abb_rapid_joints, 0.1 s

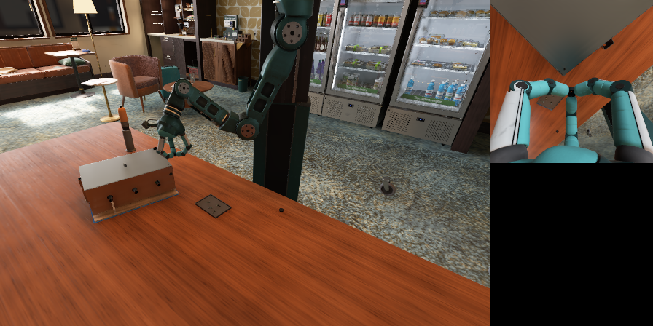R joints 80 16 112 31 -99 142, 204 -383 149, 1 0 -100, -87 49 -1, 11, tips 0 -14 135, 12 7 135, -12 7 135. Torso joints 689. Base. Camera 1019 -18 616, -86 -11 -50, -13 99 1
MoveAbsJ [80.2,16.0,112.4,30.9,-98.9,142.0], vmax, fine, tool0;
g_MoveTo 11.0;
Set_thumb [0.0,-13.6,135.3];
Set_index [11.9,6.9,135.4];
Set_middle [-12.2,7.0,135.4];
Set_torso [688.8];
Set_base [0.0,0.0,0.0];

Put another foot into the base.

MoveAbsJ [78.5,18.4,108.3,27.6,-95.4,144.8], vmax, fine, tool0;
g_MoveTo 0.0;
Set_thumb [0.0,-8.6,132.2];
Set_index [4.0,1.9,129.4];
Set_middle [-4.2,2.1,129.5];
